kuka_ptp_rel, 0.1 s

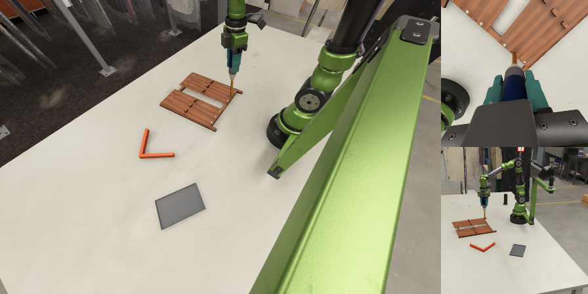R joints 0 3 -8 119 -18 69 -87, 314 -35 167, -2 2 -100, 86 -50 -3, 34. Camera 19 448 528, 28 -38 -88, -80 -59 0

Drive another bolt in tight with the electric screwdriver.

GRIP(1.0)
